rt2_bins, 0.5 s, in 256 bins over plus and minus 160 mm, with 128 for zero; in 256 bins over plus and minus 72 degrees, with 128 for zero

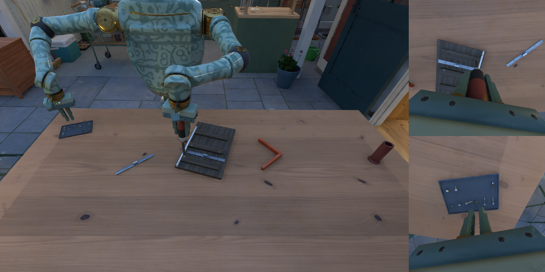R 343 -469 59, -1 0 -100, 44 -90 0, 11. L 573 120 188, 0 -1 -100, -27 -96 1, 32. Base. Camera 1119 200 690, -72 0 -69, -1 100 1

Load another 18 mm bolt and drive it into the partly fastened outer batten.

0 128 128 128 128 128 128 230 130 128 122 128 128 128 205 128 128 128
